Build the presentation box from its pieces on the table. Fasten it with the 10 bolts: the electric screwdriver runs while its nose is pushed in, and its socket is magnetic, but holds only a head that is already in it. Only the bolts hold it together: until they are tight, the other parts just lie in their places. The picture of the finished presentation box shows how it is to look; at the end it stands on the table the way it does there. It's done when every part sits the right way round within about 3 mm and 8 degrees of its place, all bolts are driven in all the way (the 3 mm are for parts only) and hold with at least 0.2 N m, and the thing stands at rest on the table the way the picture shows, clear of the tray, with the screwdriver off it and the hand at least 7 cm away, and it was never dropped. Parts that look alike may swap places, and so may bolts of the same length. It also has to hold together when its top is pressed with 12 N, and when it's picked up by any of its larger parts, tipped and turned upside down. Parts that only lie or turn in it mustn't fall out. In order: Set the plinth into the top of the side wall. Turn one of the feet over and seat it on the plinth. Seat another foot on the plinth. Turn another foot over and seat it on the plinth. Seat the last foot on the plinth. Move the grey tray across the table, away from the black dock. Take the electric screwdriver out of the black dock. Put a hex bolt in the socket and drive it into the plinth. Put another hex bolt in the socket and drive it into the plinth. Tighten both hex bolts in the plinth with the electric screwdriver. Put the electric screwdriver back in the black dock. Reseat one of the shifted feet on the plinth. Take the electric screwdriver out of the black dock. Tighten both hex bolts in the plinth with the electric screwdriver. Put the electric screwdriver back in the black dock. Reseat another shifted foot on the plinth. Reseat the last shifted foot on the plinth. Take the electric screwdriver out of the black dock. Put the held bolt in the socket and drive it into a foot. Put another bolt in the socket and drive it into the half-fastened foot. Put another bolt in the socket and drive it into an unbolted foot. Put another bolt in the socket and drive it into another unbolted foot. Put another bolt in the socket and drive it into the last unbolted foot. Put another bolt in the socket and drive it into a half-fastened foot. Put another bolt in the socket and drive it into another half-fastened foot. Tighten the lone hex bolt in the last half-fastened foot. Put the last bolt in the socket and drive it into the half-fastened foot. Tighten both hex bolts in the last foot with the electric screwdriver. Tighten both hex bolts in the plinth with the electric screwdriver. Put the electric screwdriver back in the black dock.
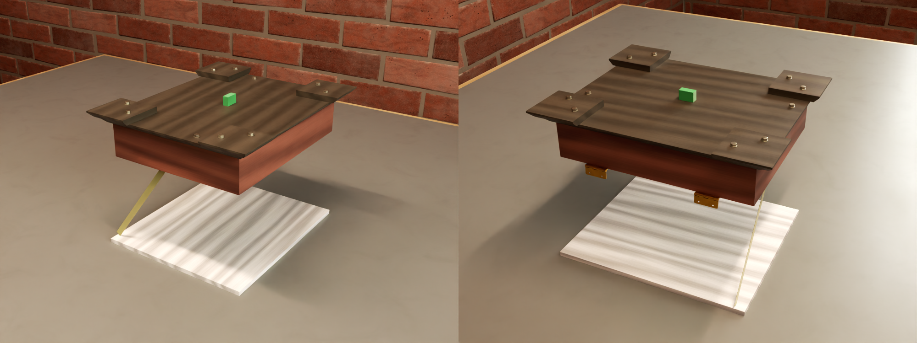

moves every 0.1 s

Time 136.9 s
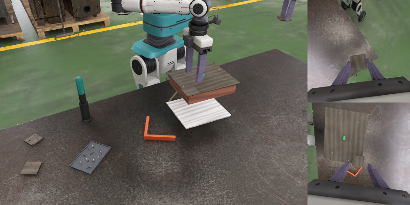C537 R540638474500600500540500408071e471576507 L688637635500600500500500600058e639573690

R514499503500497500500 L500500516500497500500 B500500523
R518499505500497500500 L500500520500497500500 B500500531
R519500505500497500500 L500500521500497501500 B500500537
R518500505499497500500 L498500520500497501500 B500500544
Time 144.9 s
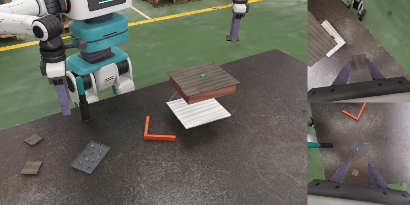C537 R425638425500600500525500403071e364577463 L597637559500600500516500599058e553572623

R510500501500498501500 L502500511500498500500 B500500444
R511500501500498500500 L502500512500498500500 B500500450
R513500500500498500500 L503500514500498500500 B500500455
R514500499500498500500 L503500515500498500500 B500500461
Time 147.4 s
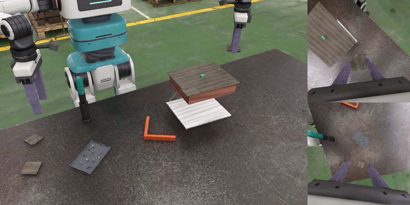C537 R407638426500600500513500401071e350576475 L592638534499600501518499598058e560574603

L496508461500484500500
L496512456500481499500
L496513454499480499500
L496512453499480499500
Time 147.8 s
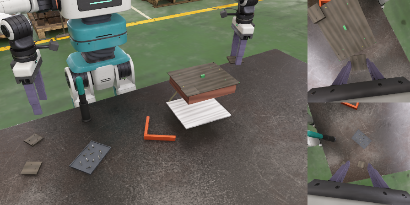C537 R407638426500600500513500401071e350576475 L590643514499600501489499599058e557574583

L496512456499480499500
L496514460500482500500
L497516469500486500500
L498518479499490499500
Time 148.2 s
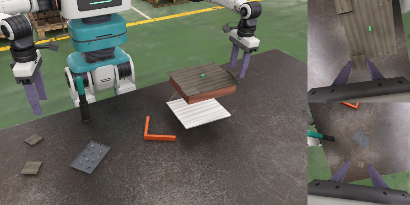C537 R407638426500600500513500401071e350576475 L588650498499600501465498593058e548580562

L501516489499495499500
L501511496
L500506498
hold
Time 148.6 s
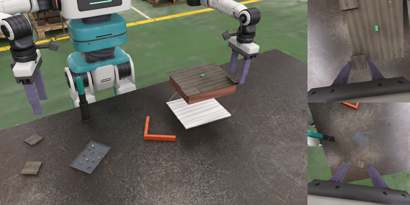C537 R407638426500600500513500401071e350576475 L588654496499600500462499593058e546583558

L500500500500499500500
hold
L501499500500500500500
hold
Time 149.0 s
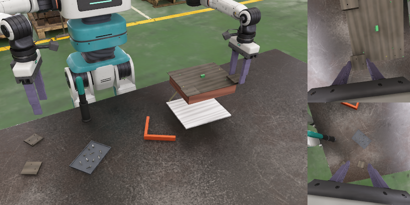C537 R407638426500600500513500401071e350576475 L589654496499600500461499592058e546583557

hold
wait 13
L498501499
L497502498
L496503498
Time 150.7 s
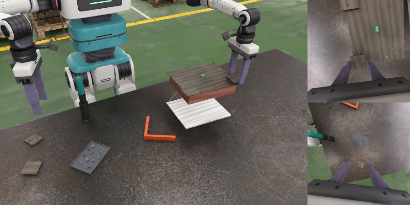C537 R407638426500600500513500401071e350576475 L588655496499600500461499592058e545583557

L496504498
L497504498
L498503498
L499502499
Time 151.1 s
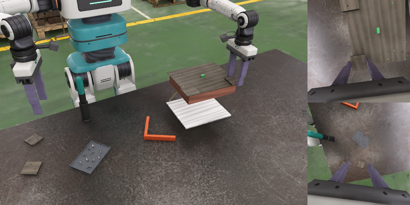C537 R407638426500600500513500401071e350576475 L587656495499600501461499592058e546584557

L500502499
hold
L501502499
L501502500
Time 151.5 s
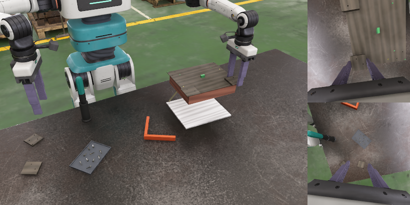C537 R407638426500600500513500401071e350576475 L587656495499600501461499592058e545584557

hold
L500502501
hold
L499501501
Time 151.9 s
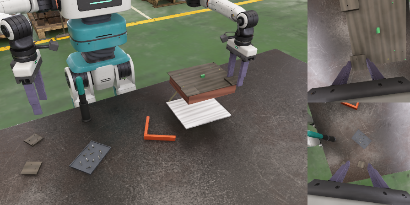C537 R407638426500600500513500401071e350576475 L587656495499600500461499592058e546584558

L499501500
hold
L500501499
hold
